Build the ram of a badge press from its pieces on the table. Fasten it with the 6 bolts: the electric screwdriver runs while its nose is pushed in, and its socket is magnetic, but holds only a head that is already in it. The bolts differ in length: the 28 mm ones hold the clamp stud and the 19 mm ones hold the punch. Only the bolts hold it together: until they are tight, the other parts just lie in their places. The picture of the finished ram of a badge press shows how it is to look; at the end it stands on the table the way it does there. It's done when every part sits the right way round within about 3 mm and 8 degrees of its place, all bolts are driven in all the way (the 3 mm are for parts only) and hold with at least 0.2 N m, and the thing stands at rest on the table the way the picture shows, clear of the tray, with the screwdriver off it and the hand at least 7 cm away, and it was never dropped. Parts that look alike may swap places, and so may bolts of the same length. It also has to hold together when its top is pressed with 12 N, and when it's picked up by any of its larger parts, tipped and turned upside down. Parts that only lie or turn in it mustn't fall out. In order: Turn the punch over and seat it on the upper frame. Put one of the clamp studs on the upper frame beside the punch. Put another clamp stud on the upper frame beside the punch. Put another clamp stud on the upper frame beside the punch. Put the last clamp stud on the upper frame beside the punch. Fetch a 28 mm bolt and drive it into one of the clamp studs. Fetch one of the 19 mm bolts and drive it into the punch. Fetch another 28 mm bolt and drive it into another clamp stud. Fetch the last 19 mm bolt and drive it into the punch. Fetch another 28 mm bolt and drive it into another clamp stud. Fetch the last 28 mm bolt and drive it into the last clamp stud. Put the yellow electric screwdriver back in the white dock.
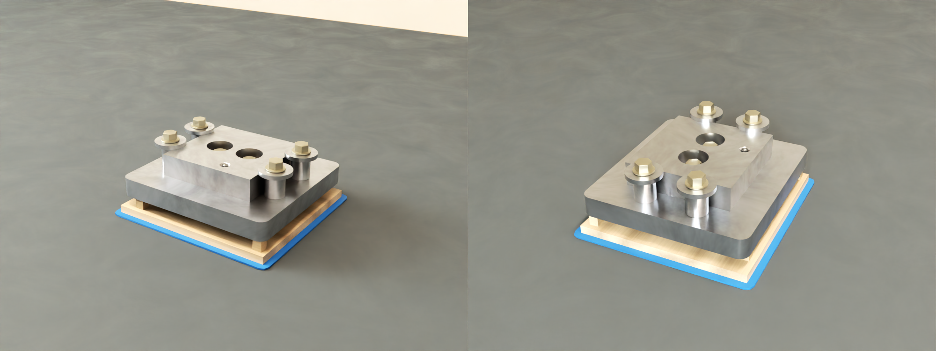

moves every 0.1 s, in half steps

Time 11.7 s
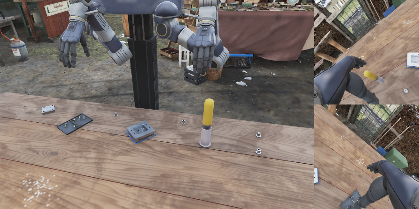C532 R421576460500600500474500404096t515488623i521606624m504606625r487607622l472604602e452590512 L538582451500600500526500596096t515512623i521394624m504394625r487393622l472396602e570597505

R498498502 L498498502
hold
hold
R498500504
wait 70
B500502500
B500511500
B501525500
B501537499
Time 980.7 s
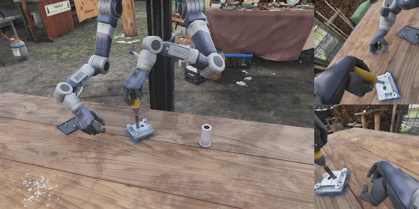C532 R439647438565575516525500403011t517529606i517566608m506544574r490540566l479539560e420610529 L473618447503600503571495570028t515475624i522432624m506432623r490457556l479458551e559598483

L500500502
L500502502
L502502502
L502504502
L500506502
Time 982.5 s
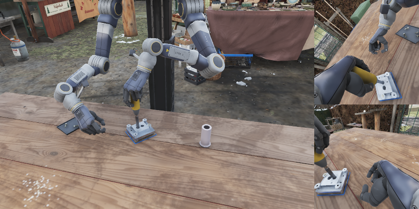C532 R439647438565575516525500403011t517529606i517566608m506544574r490540566l479539560e420610529 L473620447503600503571495570028t516476624i522432624m506432623r490457556l479458551e559599484

Lt502475492
hold
hold
hold
hold
hold
hold
Li499512496
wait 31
L500500502
L500504502
hold
L502506502
hold
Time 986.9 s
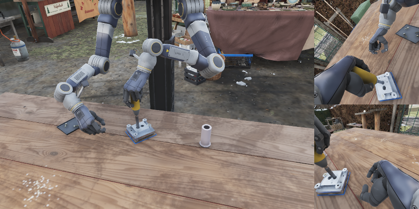C532 R439647438565575516525500403011t517529606i517566608m506544574r490540566l479539560e420609529 L473621447503600503571495570028t516476624i522433624m506432623r490457556l479458551e559599485

L502506502
L500506502
hold
Li499511497
hold
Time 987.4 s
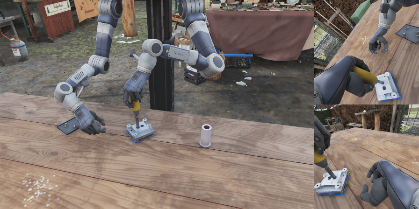C532 R439647438565575516525500403011t517529606i517566608m506544574r490540566l479539560e420609529 L473621447503600503571495570028t516476624i523433624m506432623r490457556l479458551e559599485

hold
hold
hold
L502506504e474536533
hold
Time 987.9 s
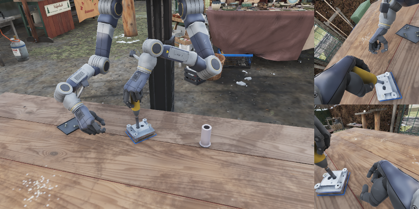C532 R439647438565575516525500403011t517529606i517566608m506544574r490540566l479539560e420610529 L473622447503600504571495570028t516476624i523433624m506432623r490457556l479458551e557602487

Lm499511496
L500504502
hold
L502506502
hold
